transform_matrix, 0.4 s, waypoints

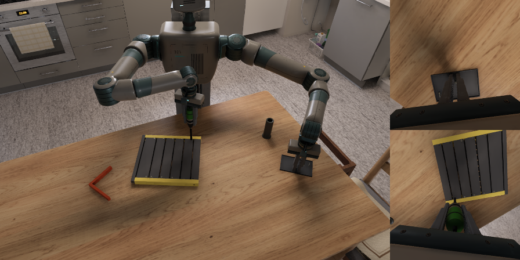R 424 17 159, 0 0 -100, -34 -94 0, 37. L 590 522 17, 0 0 -100, -26 -97 0, 9. Base. Camera 1431 92 1114, -70 -4 -71, -4 100 -2
right matrix: 0.939 -0.343 -0.004 0.424 -0.343 -0.939 0.003 0.017 -0.005 -0.001 -1.000 0.159; gripper: 0.037
left matrix: 0.966 -0.260 0.000 0.590 -0.260 -0.966 0.004 0.522 -0.001 -0.004 -1.000 0.017; gripper: 0.009
base: 0.000 0.000 0.000

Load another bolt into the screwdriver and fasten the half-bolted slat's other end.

right matrix: 0.940 -0.342 -0.004 0.424 -0.342 -0.940 0.002 0.017 -0.004 -0.001 -1.000 0.155; gripper: 0.027
left matrix: 0.966 -0.260 0.000 0.589 -0.260 -0.966 0.004 0.523 -0.001 -0.004 -1.000 0.017; gripper: 0.000
